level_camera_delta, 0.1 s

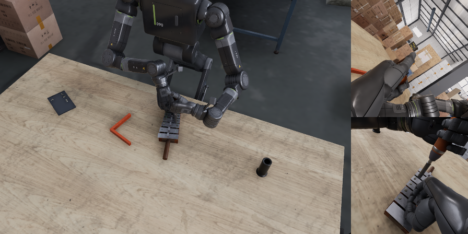R -2 1037 902, 26 97 3, 13 -1 -99, 0, tips 18 39 105, 19 50 107, 7 44 65, -10 42 57, -21 41 52. L -19 850 855, -51 -20 84, 84 10 54, 0, tips 68 -94 79, 22 -32 70, 5 -30 61, -12 -28 58, -29 -50 72. Base. Camera 1083, 1 77 64, 100 -1 0

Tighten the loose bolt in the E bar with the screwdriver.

R500504500500500500500t500503499i501498499m500500500r500500500l500500500 L474498503500500500500t496498501i501497494m500497498r500498496l500500499 B500500500
